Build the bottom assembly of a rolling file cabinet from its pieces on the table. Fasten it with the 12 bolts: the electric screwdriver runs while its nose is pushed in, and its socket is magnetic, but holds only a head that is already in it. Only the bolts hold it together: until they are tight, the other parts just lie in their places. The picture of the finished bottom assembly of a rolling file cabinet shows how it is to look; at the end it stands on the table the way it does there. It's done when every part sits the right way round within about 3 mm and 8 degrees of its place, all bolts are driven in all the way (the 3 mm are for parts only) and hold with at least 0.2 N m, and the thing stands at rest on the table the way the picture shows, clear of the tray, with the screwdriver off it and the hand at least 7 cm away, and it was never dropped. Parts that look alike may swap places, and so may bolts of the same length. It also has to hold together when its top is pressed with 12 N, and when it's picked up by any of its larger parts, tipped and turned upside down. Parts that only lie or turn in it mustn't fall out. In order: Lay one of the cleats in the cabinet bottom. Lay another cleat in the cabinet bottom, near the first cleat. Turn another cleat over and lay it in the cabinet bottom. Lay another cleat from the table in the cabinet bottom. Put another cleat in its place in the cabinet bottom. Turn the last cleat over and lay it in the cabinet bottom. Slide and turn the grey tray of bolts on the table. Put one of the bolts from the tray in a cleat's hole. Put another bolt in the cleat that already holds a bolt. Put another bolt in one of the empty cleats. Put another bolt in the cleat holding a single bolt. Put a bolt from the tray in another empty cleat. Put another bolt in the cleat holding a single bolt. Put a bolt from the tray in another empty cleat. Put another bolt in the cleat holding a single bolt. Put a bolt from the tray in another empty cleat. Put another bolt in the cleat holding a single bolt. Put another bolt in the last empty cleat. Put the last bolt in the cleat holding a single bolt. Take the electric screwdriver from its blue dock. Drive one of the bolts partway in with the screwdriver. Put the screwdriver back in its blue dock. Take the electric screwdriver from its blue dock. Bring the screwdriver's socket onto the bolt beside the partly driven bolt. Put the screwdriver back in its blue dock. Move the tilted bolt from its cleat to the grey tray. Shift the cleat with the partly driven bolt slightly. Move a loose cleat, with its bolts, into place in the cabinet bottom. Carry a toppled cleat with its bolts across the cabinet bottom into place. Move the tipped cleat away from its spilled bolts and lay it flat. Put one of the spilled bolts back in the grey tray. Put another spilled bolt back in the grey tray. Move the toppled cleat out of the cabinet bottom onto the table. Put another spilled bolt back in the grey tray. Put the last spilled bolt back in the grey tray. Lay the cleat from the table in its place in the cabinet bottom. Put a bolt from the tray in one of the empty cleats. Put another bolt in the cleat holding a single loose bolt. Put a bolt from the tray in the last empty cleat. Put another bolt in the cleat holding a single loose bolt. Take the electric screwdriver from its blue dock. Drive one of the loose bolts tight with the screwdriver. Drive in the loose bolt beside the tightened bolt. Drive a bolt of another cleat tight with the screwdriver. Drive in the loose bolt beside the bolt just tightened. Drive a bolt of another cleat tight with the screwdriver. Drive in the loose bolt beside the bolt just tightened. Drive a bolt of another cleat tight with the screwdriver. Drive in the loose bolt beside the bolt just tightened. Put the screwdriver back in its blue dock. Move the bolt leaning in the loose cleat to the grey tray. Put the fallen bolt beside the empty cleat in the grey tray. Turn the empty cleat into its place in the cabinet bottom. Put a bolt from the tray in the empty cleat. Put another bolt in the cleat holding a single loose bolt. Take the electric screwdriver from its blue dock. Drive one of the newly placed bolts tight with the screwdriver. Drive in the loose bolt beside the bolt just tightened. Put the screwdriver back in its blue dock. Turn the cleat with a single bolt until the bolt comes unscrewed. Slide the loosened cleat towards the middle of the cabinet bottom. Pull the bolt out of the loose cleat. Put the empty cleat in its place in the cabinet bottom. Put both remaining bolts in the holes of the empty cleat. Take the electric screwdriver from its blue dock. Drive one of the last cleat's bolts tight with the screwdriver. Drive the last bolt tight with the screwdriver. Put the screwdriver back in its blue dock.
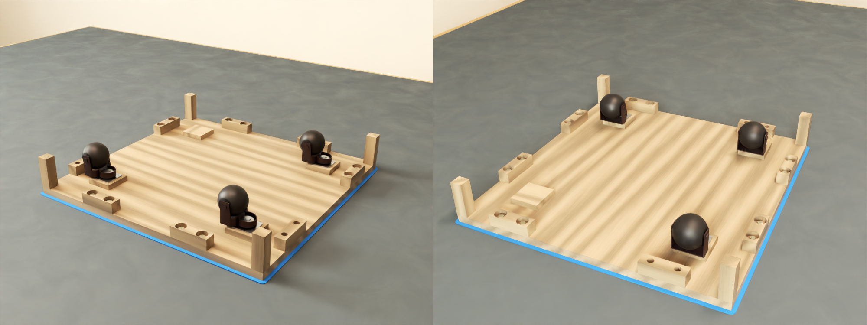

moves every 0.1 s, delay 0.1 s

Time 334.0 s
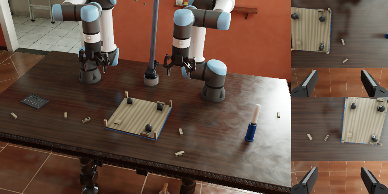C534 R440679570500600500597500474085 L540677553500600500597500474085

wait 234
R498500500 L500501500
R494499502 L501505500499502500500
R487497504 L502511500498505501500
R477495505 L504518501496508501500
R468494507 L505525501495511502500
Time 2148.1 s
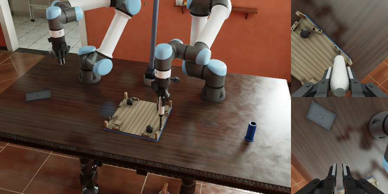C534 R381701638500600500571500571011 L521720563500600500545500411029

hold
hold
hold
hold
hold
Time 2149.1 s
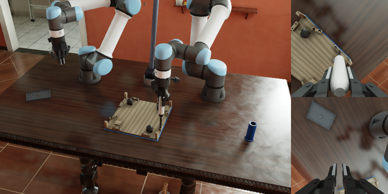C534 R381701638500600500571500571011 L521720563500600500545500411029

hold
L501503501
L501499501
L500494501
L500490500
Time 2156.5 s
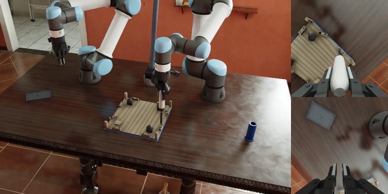C534 R381701638500600500571500571011 L522715569502600500545499411029

L501503500
L501502500
L501501500
L501501500
L500501500
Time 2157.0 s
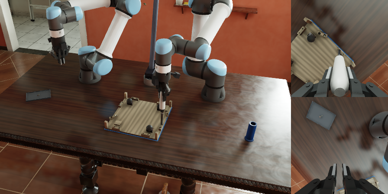C534 R381701638500600500571500571011 L523717569501600500545499411029

L501501500
hold
L501500501
hold
hold
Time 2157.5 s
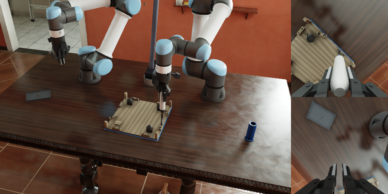C534 R381701638500600500571500571011 L523717569501600500545499411029

hold
hold
hold
hold
hold
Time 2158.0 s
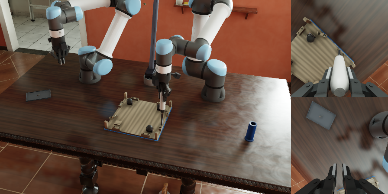C534 R381701638500600500571500571011 L523717569501600500545499411029

hold
hold
hold
hold
hold
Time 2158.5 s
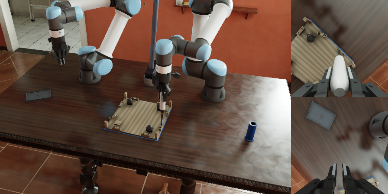C534 R381701638500600500571500571011 L523717569501600500545499411029

hold
hold
hold
hold
hold
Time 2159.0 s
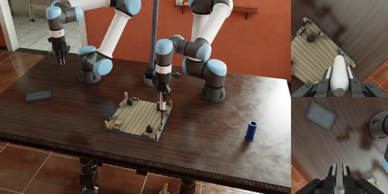C534 R381701638500600500571500571011 L523717569501600500545499411029

hold
hold
hold
hold
hold
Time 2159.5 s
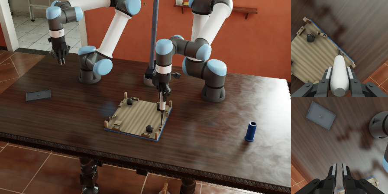C534 R381701638500600500571500571011 L523717569501600500545499411029

hold
hold
hold
hold
hold
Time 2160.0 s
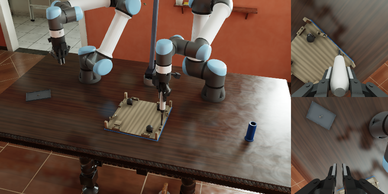C534 R381701638500600500571500571011 L523717569501600500545499411029

hold
hold
hold
hold
hold
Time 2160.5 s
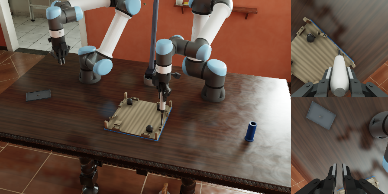C534 R381701638500600500571500571011 L523717569501600500545499411029

hold
hold
hold
hold
hold
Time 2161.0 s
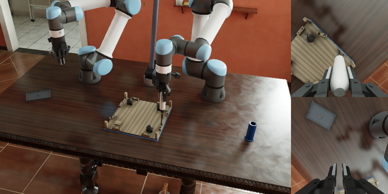C534 R381701638500600500571500571011 L523717569501600500545499411029

hold
hold
hold
hold
hold
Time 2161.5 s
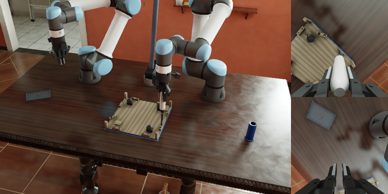C534 R381701638500600500571500571011 L523717569501600500545499411029

hold
hold
hold
hold
hold
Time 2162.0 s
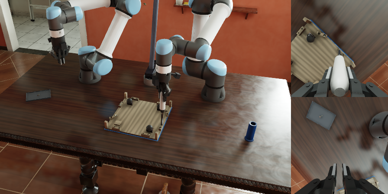C534 R381701638500600500571500571011 L523717569501600500545499411029

hold
hold
hold
hold
hold
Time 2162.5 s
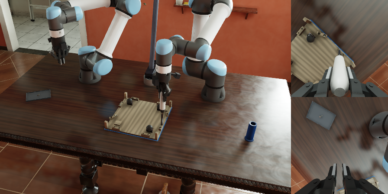C534 R381701638500600500571500571011 L523717569501600500545499411029

hold
hold
hold
L500501500
L500505500
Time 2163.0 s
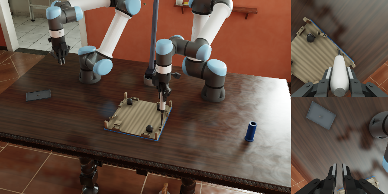C534 R381701638500600500571500571011 L523717569501600500545499411029

L500509500
L500508501
hold
hold
L501505501
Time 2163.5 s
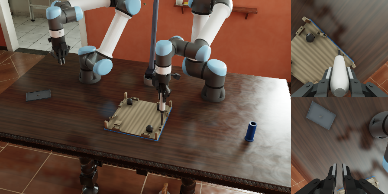C534 R381701638500600500571500571011 L523719569501600499545499411029

hold
L501505501
L501506501
hold
hold
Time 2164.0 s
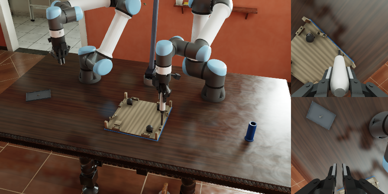C534 R381701638500600500571500571011 L523719569501600499545499411029

hold
hold
L500506501
hold
hold
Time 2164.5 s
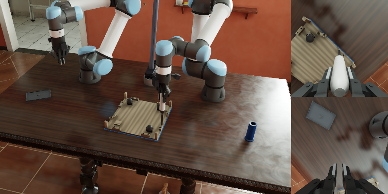C534 R381701638500600500571500571011 L523719569501600499545499411029

L501506501
hold
hold
hold
hold
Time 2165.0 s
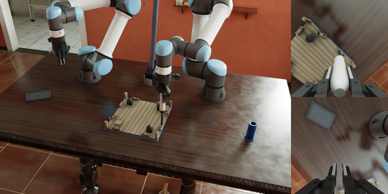C534 R381701638500600500571500571011 L523719569501600499545499411029

hold
hold
hold
hold
L501506501
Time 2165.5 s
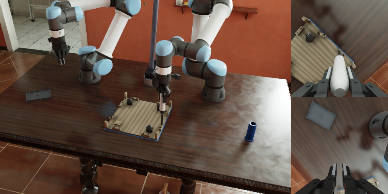C534 R381701638500600500571500571011 L523719569501600499545499411029

hold
hold
hold
hold
L500506501
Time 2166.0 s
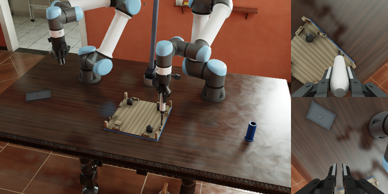C534 R381701638500600500571500571011 L523719569501600499545499411029

hold
hold
hold
hold
L501506501
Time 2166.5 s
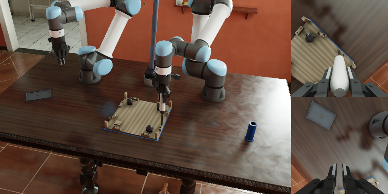C534 R381701638500600500571500571011 L523720569501600499545499411029

hold
hold
hold
hold
L500506501
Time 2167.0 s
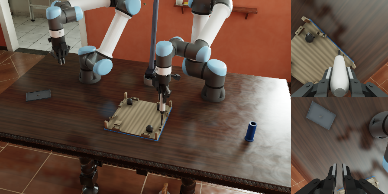C534 R381701638500600500571500571011 L523720569501600499545499411029

hold
L501506501
hold
hold
hold
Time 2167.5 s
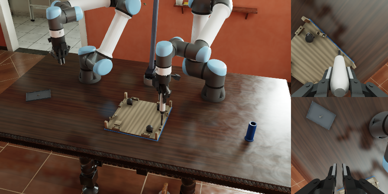C534 R381701638500600500571500571011 L523720569501600499545499411029

hold
L500506501
hold
L501506501
L501506501
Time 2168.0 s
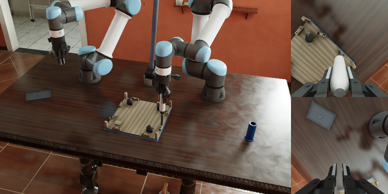C534 R381701638500600500571500571011 L523720569501600499545499411029

hold
L500506501501501499500
hold
hold
hold
